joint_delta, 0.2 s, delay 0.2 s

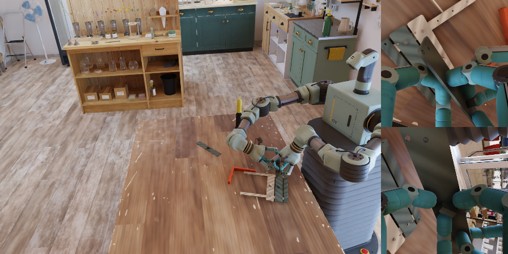R joints 84 13 -104 55 -69 120 70, 441 -6 148, -77 44 -46, 6 77 64, 22, tips 0 -19 133, 16 10 133, -16 9 133. L joints 91 31 -96 126 -142 90 43, 467 49 146, 37 -21 -90, 78 -45 43, 1, tips 0 9 131, 6 -5 130, -6 -5 130. Torso joints 318. Base. Camera 1161 1072 1112, -22 -83 -51, -96 29 -6

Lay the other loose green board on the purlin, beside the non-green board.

R499496499494499502497498t500502500i499499500m502499500 L500500500500500500500499t500494496i493505495m507505494 B500500500
